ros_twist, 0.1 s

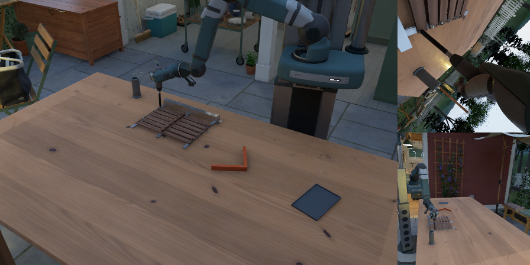R 56 -676 167, -57 -81 -15, 82 -55 -12, 0, tips 35 62 104, 20 36 69, 6 35 71. Base. Camera 1469 41 880, -79 -28 -55, -32 95 -1

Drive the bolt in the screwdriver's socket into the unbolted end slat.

twist: {linear: {x: 0.001, y: -0.004, z: 0.002}, angular: {x: 0.00, y: 0.00, z: 0.00}}
gripper: {position: 0.000}
thumb: {thumb_x: 0.000, thumb_y: 0.000, thumb_z: 0.000}
index: {index_x: 0.000, index_y: 0.000, index_z: 0.000}
middle: {middle_x: 0.000, middle_y: 0.000, middle_z: 0.000}
cmd_vel: {linear: {x: 0.000, y: 0.000}, angular: {z: 0.00}}
